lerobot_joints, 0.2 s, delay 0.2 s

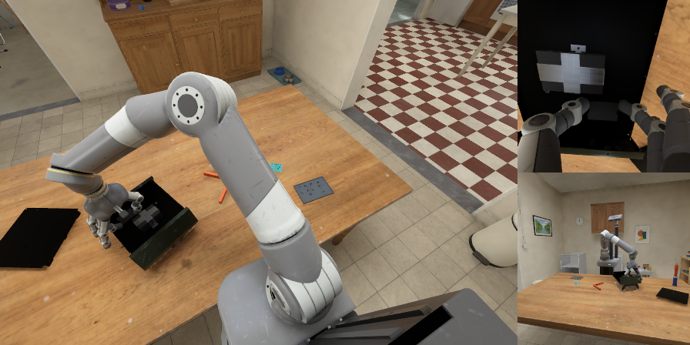R joints -8 47 49 93 -61 68 -65, 508 397 97, 4 1 -100, -46 89 -1, 48, tips 0 -36 175, 30 95 176, 0 35 178, -30 94 176. Torso joints 679. Base. Camera 8 125 781, 56 -26 -79, -42 -91 0
{"j1.pos": -8.4, "j2.pos": 46.8, "j3.pos": 48.9, "j4.pos": 93.2, "j5.pos": -61.0, "j6.pos": 67.8, "j7.pos": -64.7, "grip.pos": 31, "thumb_x.pos": 0.0, "thumb_y.pos": -36.3, "thumb_z.pos": 175.2, "index_x.pos": 30.3, "index_y.pos": 94.9, "index_z.pos": 176.0, "middle_x.pos": 0.0, "middle_y.pos": 34.8, "middle_z.pos": 177.8, "ring_x.pos": -30.3, "ring_y.pos": 93.9, "ring_z.pos": 176.1, "t1.pos": 678.7, "forward.pos": 0.0, "left.pos": 0.0, "turn_left.pos": 0.0}

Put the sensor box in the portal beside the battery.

{"j1.pos": -8.2, "j2.pos": 46.7, "j3.pos": 48.9, "j4.pos": 93.3, "j5.pos": -60.9, "j6.pos": 67.8, "j7.pos": -64.8, "grip.pos": 22, "thumb_x.pos": 0.0, "thumb_y.pos": -22.6, "thumb_z.pos": 171.5, "index_x.pos": 30.3, "index_y.pos": 95.4, "index_z.pos": 175.9, "middle_x.pos": 0.0, "middle_y.pos": 13.8, "middle_z.pos": 171.8, "ring_x.pos": -30.3, "ring_y.pos": 94.0, "ring_z.pos": 176.1, "t1.pos": 678.6, "forward.pos": 0.2, "left.pos": 0.0, "turn_left.pos": 0.0}
